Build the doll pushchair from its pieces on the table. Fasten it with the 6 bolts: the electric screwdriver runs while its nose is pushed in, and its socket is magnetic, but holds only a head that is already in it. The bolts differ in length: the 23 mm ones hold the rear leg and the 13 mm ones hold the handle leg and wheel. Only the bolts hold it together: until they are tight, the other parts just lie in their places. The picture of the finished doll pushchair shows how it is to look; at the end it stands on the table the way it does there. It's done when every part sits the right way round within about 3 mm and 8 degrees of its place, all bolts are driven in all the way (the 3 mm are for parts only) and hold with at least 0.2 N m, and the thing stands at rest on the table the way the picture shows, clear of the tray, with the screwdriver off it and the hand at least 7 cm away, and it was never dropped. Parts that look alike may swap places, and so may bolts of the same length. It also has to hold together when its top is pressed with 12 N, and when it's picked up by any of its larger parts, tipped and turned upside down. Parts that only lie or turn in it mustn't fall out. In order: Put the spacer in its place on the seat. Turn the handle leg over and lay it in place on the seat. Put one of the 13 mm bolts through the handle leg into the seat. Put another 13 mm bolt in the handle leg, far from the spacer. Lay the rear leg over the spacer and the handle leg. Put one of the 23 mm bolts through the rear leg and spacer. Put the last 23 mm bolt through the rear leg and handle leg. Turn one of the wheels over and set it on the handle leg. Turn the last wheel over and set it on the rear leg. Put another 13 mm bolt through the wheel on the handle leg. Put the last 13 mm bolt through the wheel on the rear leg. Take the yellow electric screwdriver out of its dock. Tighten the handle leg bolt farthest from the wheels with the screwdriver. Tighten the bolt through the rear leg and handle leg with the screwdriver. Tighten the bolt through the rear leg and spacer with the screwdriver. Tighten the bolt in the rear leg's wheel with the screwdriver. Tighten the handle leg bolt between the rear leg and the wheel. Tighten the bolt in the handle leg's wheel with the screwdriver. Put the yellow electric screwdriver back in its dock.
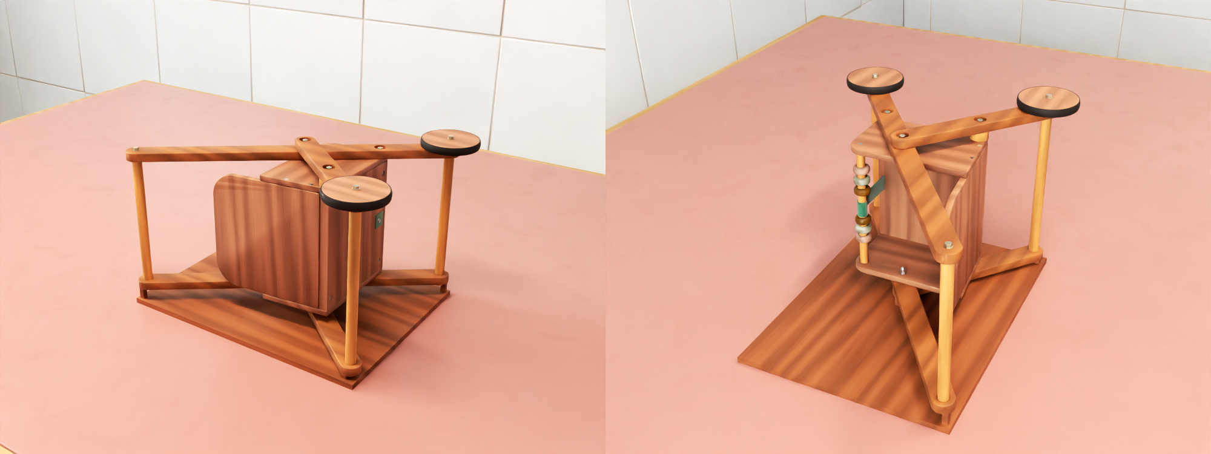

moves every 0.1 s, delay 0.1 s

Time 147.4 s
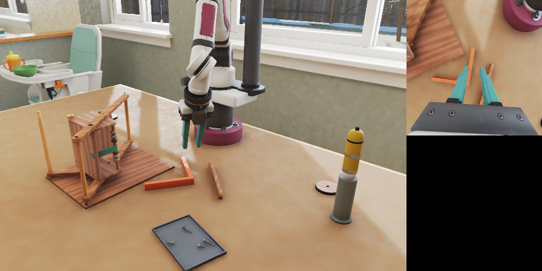C524 R492607464492597523596501529030

R533514473482510494500
R525515479486508494500
R517516485489506496500
R510514491493504497500
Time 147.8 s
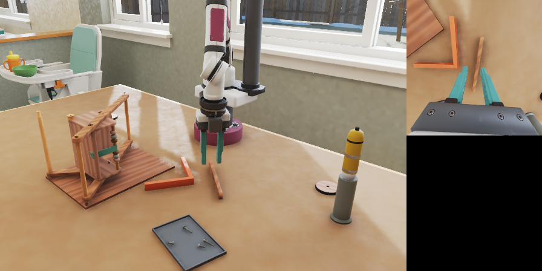C524 R504614455499600503599500517030

R504510496
R501506499
hold
R500500500500500500500
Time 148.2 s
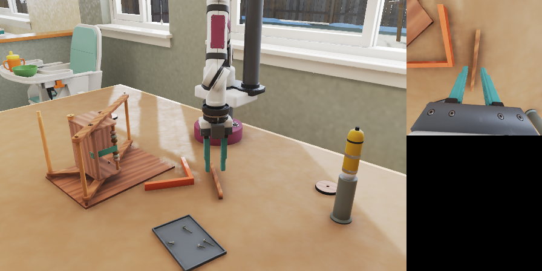C524 R505617454501600501599499516030

hold
R500500500
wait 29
R500501500
R500503500
R500506499
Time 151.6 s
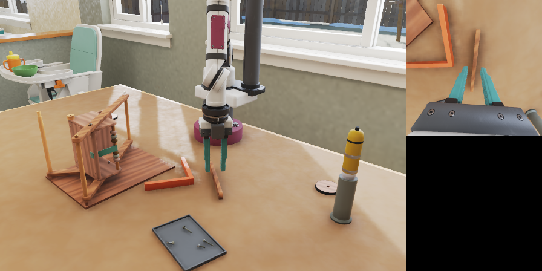C524 R505617454501600501599499516030

R500508499500501500500
R499509500
R499509500
R500507500
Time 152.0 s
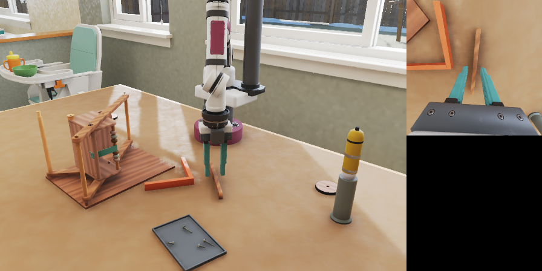C524 R505621453501600501599499515030

R501506500
R501505499
R500503499
R500502500
